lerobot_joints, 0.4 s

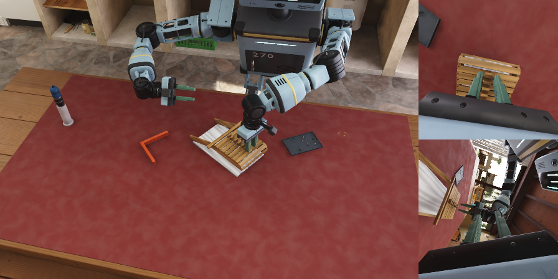R joints 86 78 -67 97 -5 72 -40, 454 -297 241, 0 100 0, -50 0 86, 30. L joints 134 -3 -116 63 -66 73 -65, 573 -36 115, 0 0 -100, 82 -57 0, 25. Torso joints 366. Base. Camera 1567 51 1241, -65 -17 -74, -21 98 -3
{"right_j1.pos": 86.3, "right_j2.pos": 78.2, "right_j3.pos": -66.8, "right_j4.pos": 97.3, "right_j5.pos": -4.9, "right_j6.pos": 71.9, "right_j7.pos": -39.7, "right_grip.pos": 27, "left_j1.pos": 133.6, "left_j2.pos": -3.4, "left_j3.pos": -116.4, "left_j4.pos": 63.2, "left_j5.pos": -65.6, "left_j6.pos": 72.7, "left_j7.pos": -65.2, "left_grip.pos": 22, "t1.pos": 365.6, "forward.pos": 0.0, "left.pos": 0.0, "turn_left.pos": 0.0}

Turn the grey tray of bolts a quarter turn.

{"right_j1.pos": 86.3, "right_j2.pos": 78.2, "right_j3.pos": -66.8, "right_j4.pos": 97.3, "right_j5.pos": -4.9, "right_j6.pos": 71.9, "right_j7.pos": -39.6, "right_grip.pos": 27, "left_j1.pos": 139.2, "left_j2.pos": 5.2, "left_j3.pos": -113.0, "left_j4.pos": 77.2, "left_j5.pos": -66.9, "left_j6.pos": 74.7, "left_j7.pos": -76.4, "left_grip.pos": 59, "t1.pos": 365.6, "forward.pos": 0.0, "left.pos": -0.2, "turn_left.pos": 0.0}
